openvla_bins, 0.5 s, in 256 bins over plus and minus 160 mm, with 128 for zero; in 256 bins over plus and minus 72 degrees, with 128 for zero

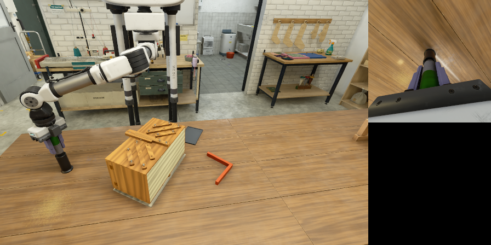R -513 103 749, -2 84 54, 36 -49 79, 31. Base. Camera 1380, 2 -84 -54

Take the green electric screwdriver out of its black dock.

129 95 107 128 128 128 0 128 128 128
